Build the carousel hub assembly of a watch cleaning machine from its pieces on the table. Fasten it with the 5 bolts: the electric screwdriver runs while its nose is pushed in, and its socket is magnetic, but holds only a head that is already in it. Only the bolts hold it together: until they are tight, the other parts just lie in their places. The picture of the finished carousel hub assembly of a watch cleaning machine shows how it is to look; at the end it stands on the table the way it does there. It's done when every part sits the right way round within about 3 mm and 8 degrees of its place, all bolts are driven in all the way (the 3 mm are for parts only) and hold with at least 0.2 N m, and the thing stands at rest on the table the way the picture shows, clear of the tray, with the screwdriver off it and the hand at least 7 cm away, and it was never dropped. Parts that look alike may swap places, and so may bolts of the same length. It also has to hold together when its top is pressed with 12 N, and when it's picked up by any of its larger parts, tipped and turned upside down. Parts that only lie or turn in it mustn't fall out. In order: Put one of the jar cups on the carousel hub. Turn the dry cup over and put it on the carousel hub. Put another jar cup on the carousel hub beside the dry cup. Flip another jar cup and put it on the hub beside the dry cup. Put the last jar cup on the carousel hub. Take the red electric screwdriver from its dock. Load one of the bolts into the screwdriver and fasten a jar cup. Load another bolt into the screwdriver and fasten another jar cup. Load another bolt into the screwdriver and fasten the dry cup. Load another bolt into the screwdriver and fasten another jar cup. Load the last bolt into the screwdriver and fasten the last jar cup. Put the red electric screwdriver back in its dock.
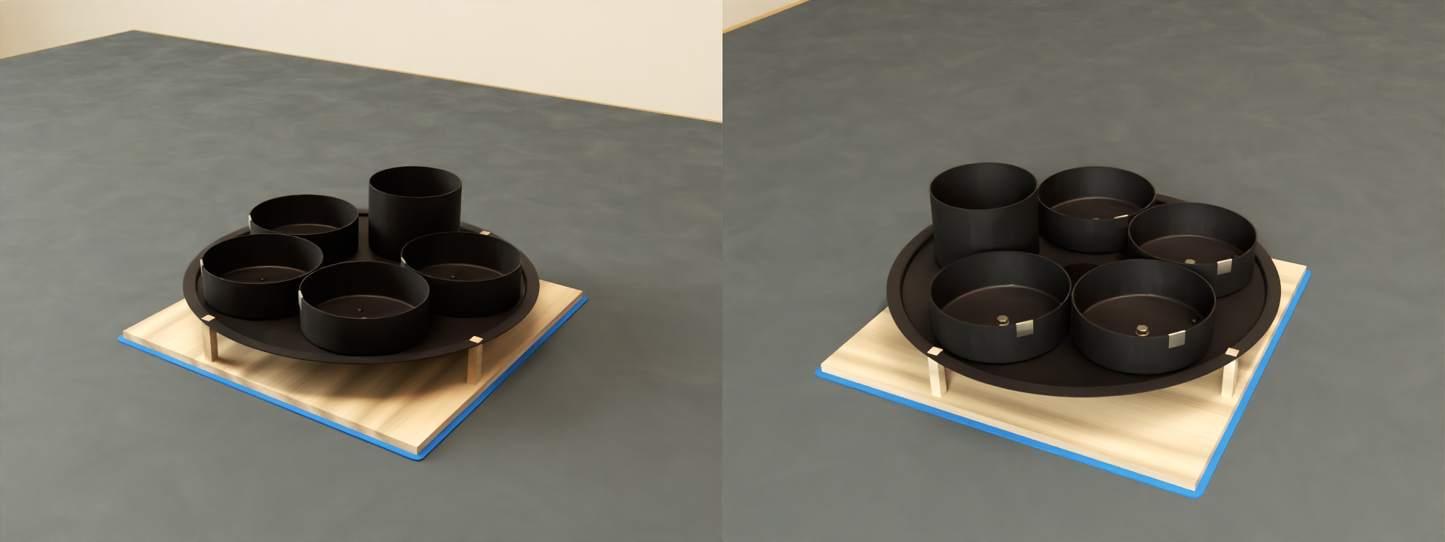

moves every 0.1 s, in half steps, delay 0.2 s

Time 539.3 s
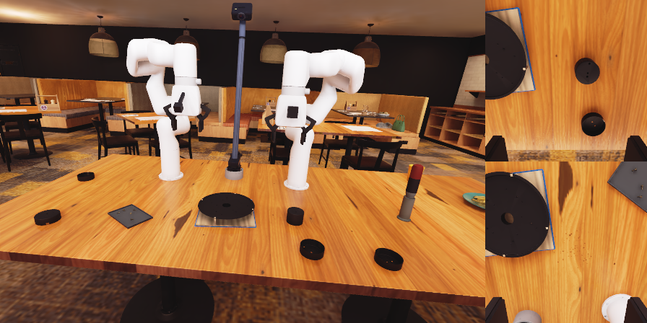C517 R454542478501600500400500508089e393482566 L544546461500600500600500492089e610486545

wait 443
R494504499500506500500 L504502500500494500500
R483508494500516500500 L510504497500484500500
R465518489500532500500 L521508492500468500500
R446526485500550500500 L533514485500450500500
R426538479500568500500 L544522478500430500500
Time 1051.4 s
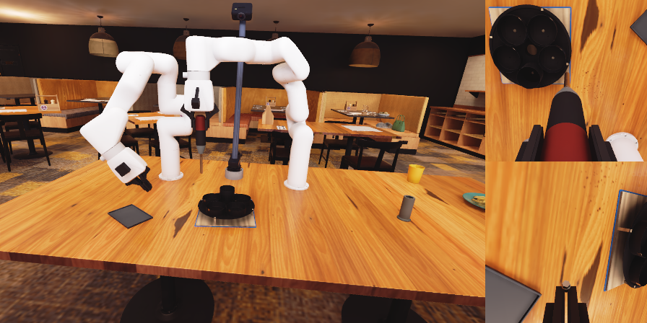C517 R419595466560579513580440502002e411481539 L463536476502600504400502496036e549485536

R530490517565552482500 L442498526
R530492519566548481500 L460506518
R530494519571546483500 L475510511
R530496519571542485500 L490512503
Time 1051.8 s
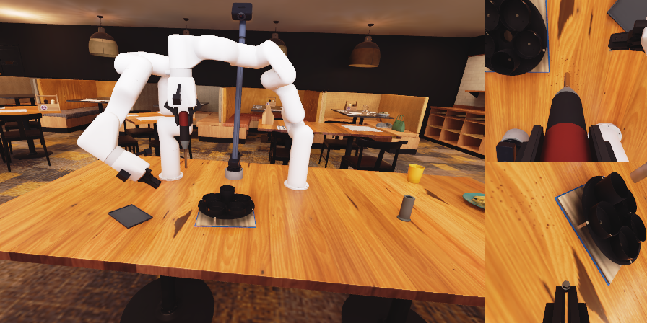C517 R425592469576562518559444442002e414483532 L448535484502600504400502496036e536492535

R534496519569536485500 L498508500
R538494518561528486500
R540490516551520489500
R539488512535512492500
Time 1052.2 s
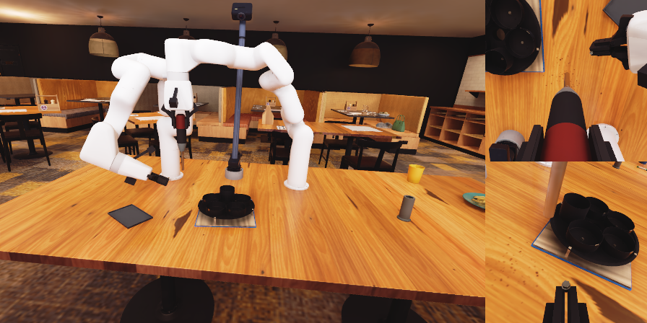C517 R432591473588543520532479408002e415487524 L446538485502600504400502496036e534493535

R535488509520506496500
R527492507
R517494504502502500500
hold
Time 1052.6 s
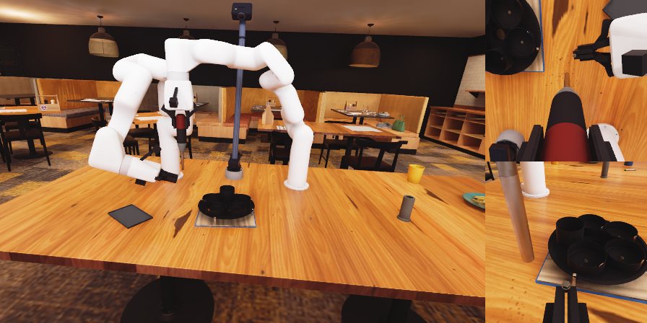C517 R440589476592534522524500403002e416488522 L446538485502600504400502496036e535493535

hold
hold
hold
hold
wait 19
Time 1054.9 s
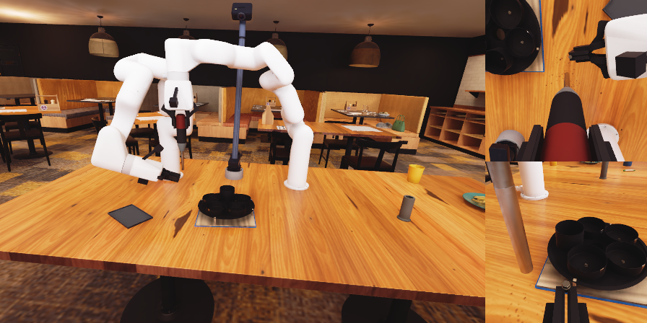C517 R442588476592534522523500403002e416487524 L446538485502600504400502496036e535493535

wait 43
L500496496
L499496492500498500500
L498496484500494500500
L498496476500492500500
L497496470500492500500
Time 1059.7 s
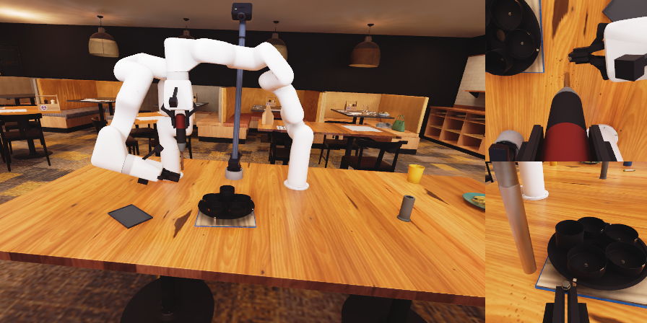C517 R442588476592534522523500403002e416487524 L446538484502600504400502496036e534493535

L495496470500492500500
L496498478500494500500
L498500484
L499500492500498500500
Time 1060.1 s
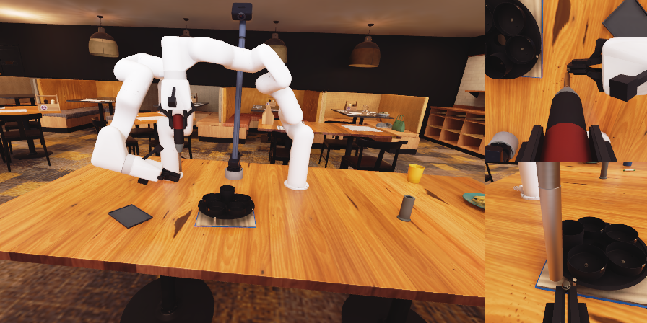C517 R442588476592534522523500403002e416487524 L445537478502600504401502489036e531496531

R500498500 L500500498
hold
L500500500e497500508
L500500500
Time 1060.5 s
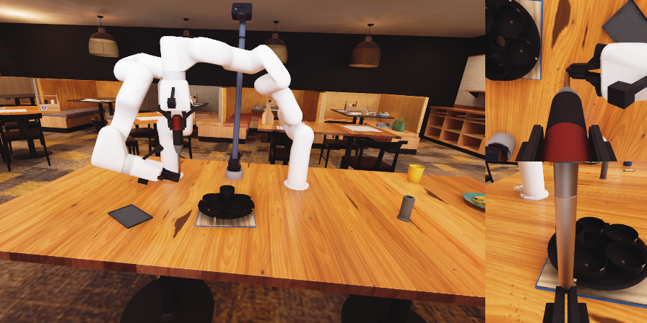C517 R442588476592533522523500403002e416487524 L445538476502600504401502488036e530498530

hold
L502502498
L502502500
hold
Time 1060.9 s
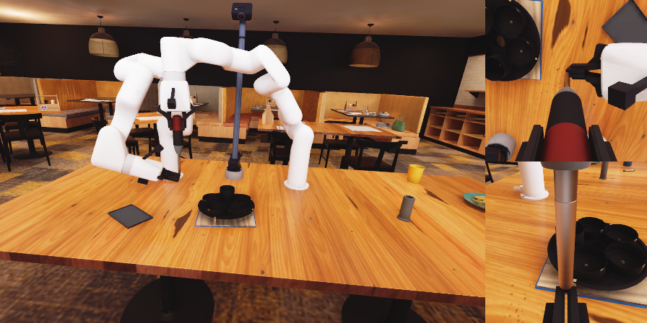C517 R442588476592534522523500403002e416487524 L445538476501600504401502488036e529498531

L500496502
L498496502
hold
L500498500
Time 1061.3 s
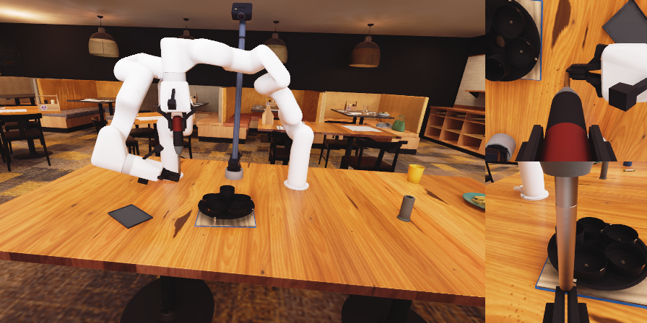C517 R442588476592534522523500403002e416487524 L445539476501600504401502488036e530497531

L502498498
L502498500
L502498502
hold
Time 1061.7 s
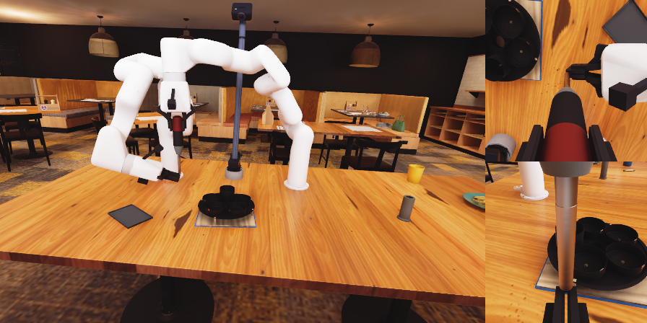C517 R442588476592534522523500403002e416487524 L445539476501600504401502488036e530498531

hold
L500500500
hold
hold
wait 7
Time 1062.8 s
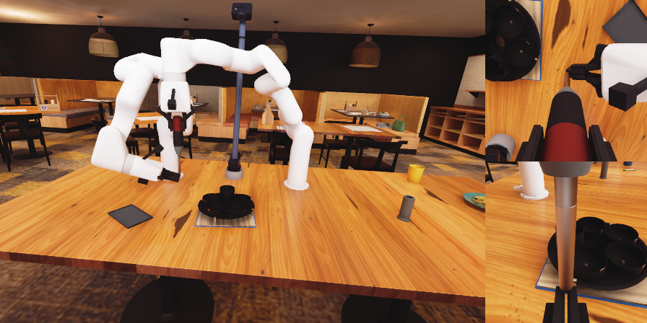C517 R442588476592534522523500403002e416487524 L445539476501600504401502488036e530497532

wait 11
R500500500500500500514
R500500500500500500508
hold
L500496500
hold
hold
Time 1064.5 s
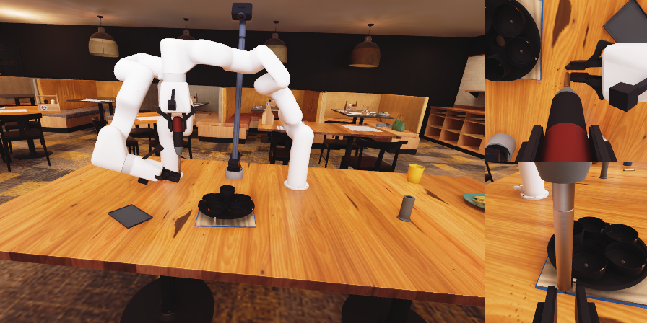C517 R442588476592534522523500403014e416487524 L445539477502600504401502488036e530497532

R496502500
R490502499 L500494500
R479500494 L510494499
R465496491 L526494499
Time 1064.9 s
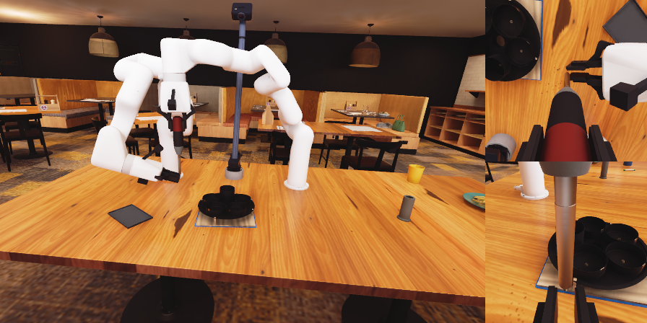C517 R441588476592534522523500403014e416487524 L445539477502600504401502488036e530497531

R451486489500500500540e496508484 L548498497
R436472486500500500540 L568508499
R434462484500500500540 L590516499
R438460486500500500540 L606520498
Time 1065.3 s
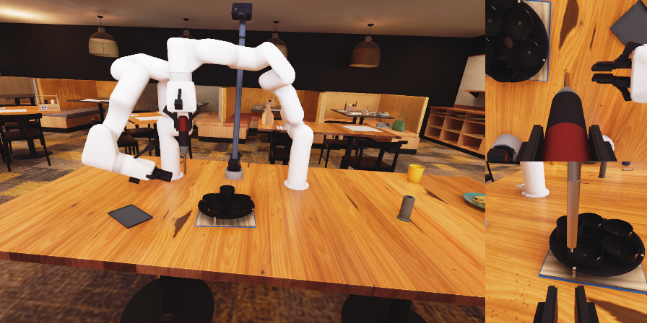C517 R433586474592534521523500403016e415488522 L452539476501600504401502488036e535493534

R453464489500498500538 L614522497
R463476492 L610526499
R477486494 L607526504
R490494497 L604524498
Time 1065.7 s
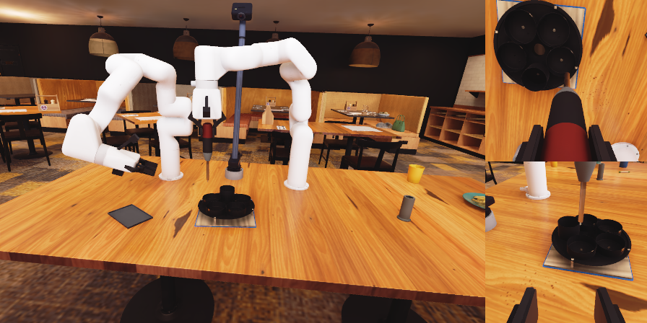C517 R421578471591534522523500403052e412489521 L475545475501600504401502488036e557482537

L598526494
L590532497e588504493
L568536501
L546540501
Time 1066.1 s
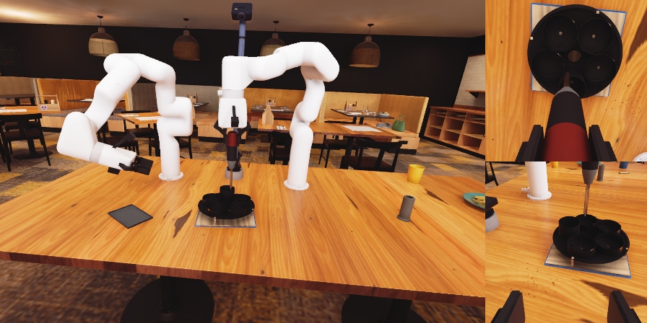C517 R418577471591534522523500403067e411489520 L498551475501600504401502488036e579479537

L526534501
L510522499
L502512500
hold
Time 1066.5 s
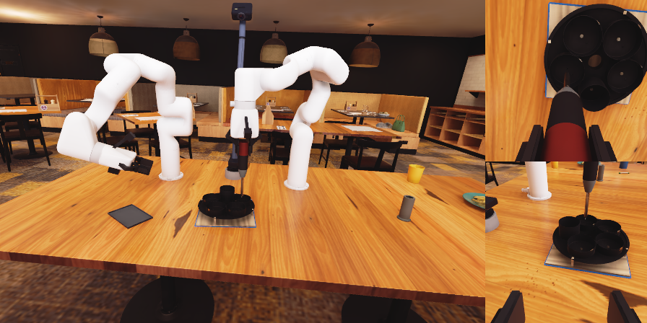C517 R418577471591534522523500403067e411489520 L506560475501600504401502488036e590480536

hold
hold
hold
hold
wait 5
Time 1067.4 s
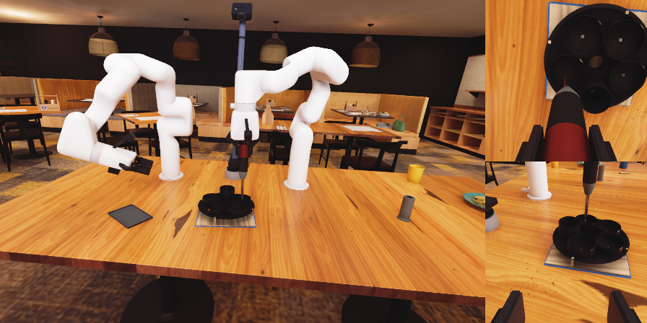C517 R418577471591534522523500403067e411489520 L507561475501600504401502488036e590480536

hold
hold
hold
hold
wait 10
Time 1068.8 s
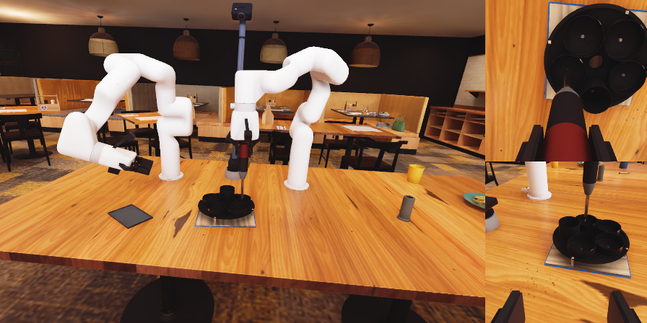C517 R418577471591534522523500403067e411489520 L506561475501600504401502488036e590480536

hold
hold
hold
hold
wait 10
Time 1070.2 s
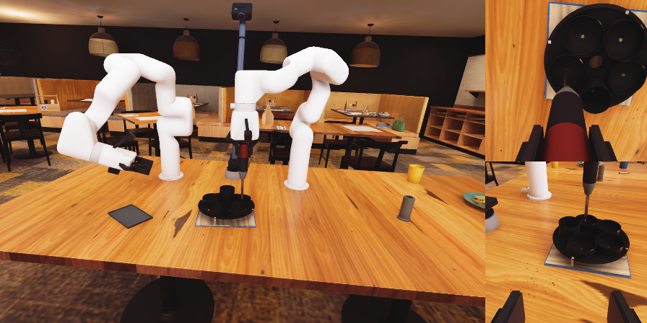C517 R418577471591534522523500403067e411489520 L506561475501600504401502488036e590480536

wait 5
L500500500
L500504500
L500508498
L500510496
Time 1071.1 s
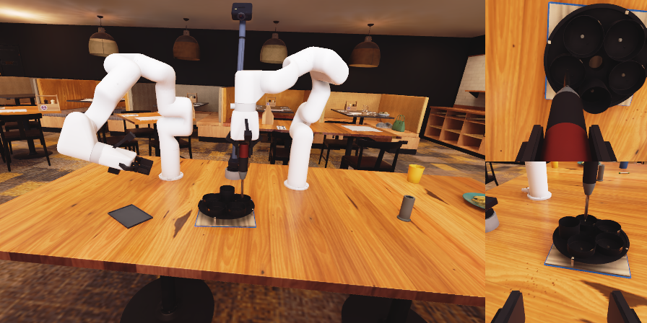C517 R418577471591534522523500403067e411489520 L506561475501600504401502488036e590480536

L500508496
L500504500
L500500500
L500500500
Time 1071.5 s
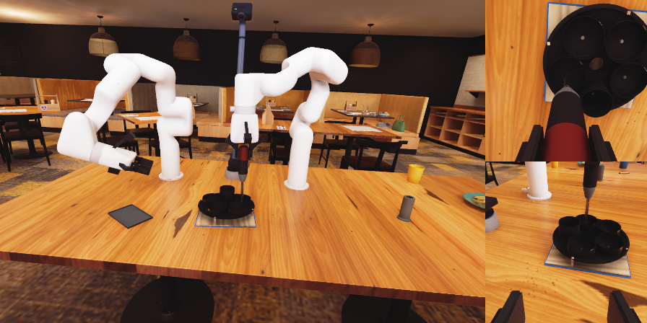C517 R418577471591534522523500403067e411489520 L506563475502600504401502488036e588480536

L500500500
L500502500
hold
L500500500
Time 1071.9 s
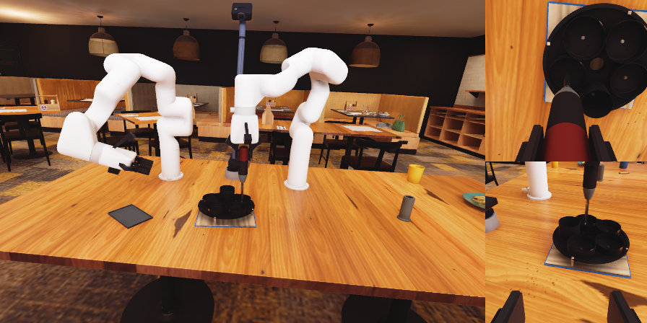C517 R418577471591534522523500403067e411489520 L506564475502600504401502488036e588480536

hold
L500500500
hold
L500500498
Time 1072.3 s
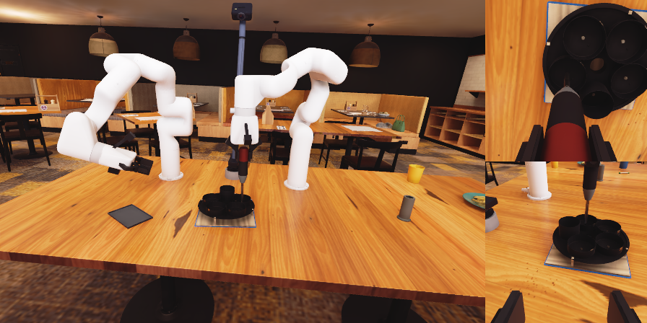C517 R418577471591534522523500403067e411489520 L506565475501600504401502488036e588480536

hold
L500500500
L498500500
L500502500
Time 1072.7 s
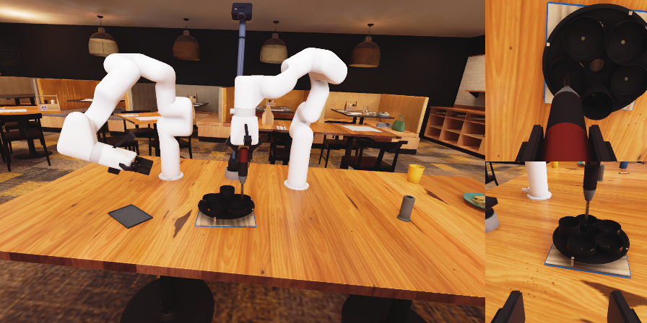C517 R418577471591534522523500403067e411489520 L506565475501600504401502488036e588480536

hold
L502500500
hold
L498500502
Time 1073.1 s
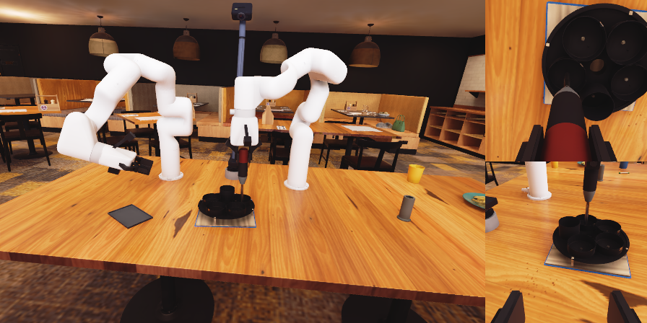C517 R418577471591534522523500403067e411489520 L506566475501600504401502488036e587480536

hold
hold
L502498498
hold
L502498500
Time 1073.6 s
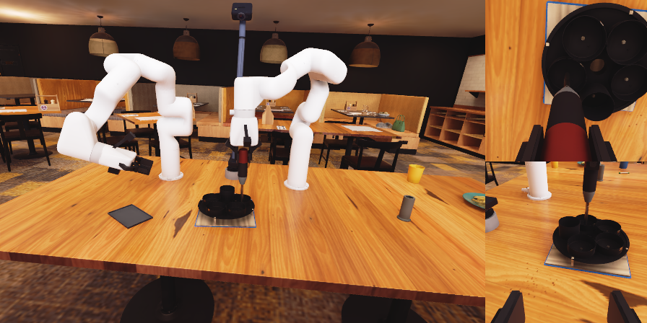C517 R418577471591534522523500403067e411489520 L506566475502600504401502488036e587480536

hold
L500500502
hold
hold
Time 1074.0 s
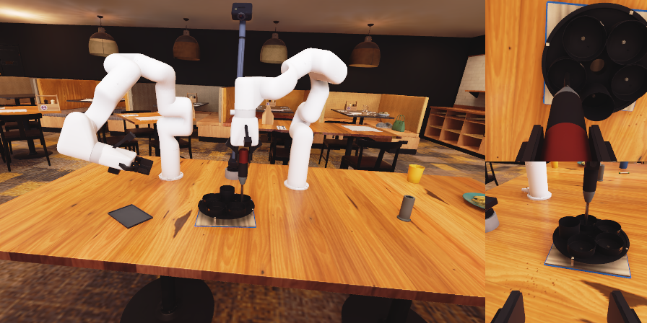C517 R418577471591534522523500403067e411489520 L506566475501600504401502488036e588480536

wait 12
L500502500
L502504500
L502506502
L504508502
L502510502
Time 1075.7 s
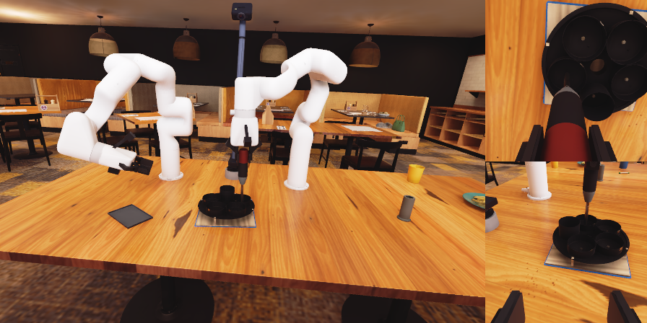C517 R418577471591534522523500403067e411489520 L506566475501600504401502488036e588480536

L502512502
L502514502
hold
L504512504
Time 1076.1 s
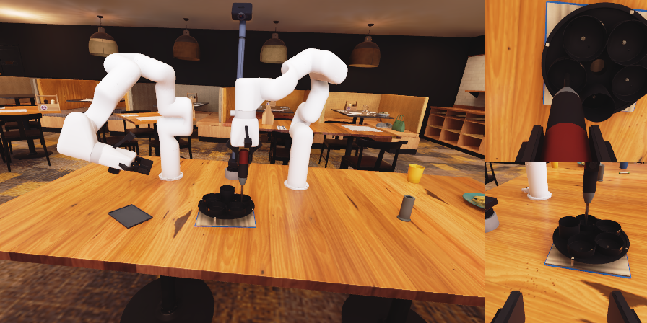C517 R418577471591534522523500403067e411489520 L507567475501600504401501488036e588480536

hold
hold
hold
hold
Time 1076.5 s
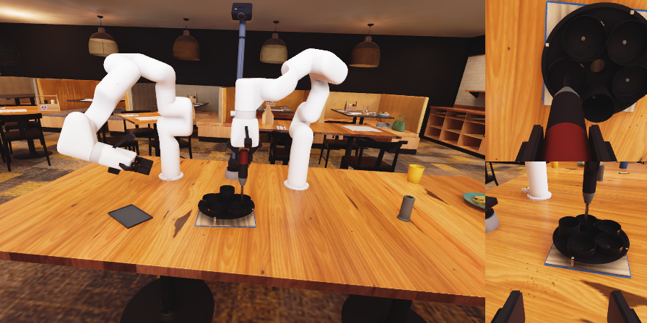C517 R418577471591534522523500403067e411489520 L507567475501600504401501488036e588480536

hold
hold
hold
hold
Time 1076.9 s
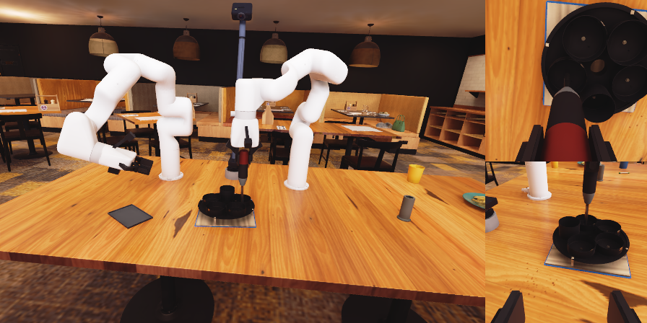C517 R418577471591534522523500403067e411489520 L507567475501600504401501488036e588480536

L502510502
hold
hold
hold
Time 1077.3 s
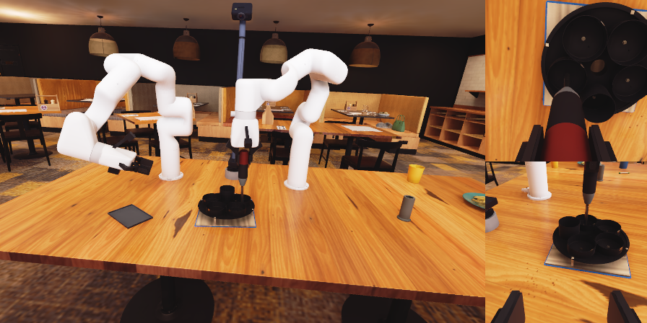C517 R418577471591534522523500403067e411489520 L507568475501600504401501488036e588480536

hold
hold
hold
hold
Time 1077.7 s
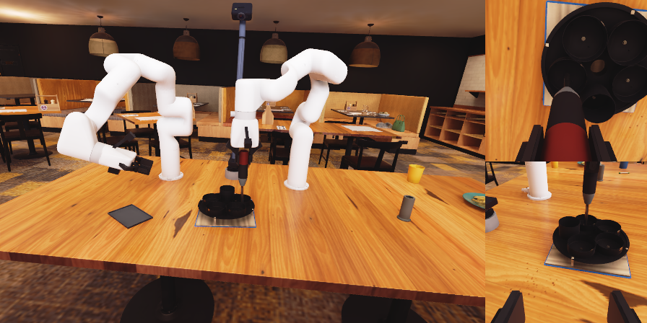C517 R418577471591534522523500403067e411489520 L507568475501600504401501488036e588480536

hold
hold
hold
hold
